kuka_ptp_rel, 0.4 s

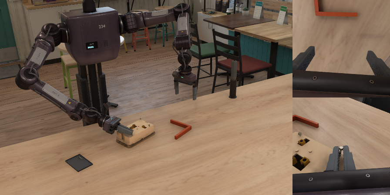R joints 57 40 -112 91 28 -8 -127, 550 -7 834, 66 68 -31, 75 -63 21, 8. L joints 111 61 -127 100 -70 6 -123, 466 353 912, 0 1 -100, -94 -34 0, 109. Torso joints 744. Base. Camera 1919 -507 1662, -84 36 -41, 42 91 -5

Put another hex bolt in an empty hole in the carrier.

R: PTP_REL {A1 -0.16, A2 0.12, A3 0.03, A4 -0.03, A5 -0.01, A6 0.25, A7 0.26}
R: GRIP(0.0)
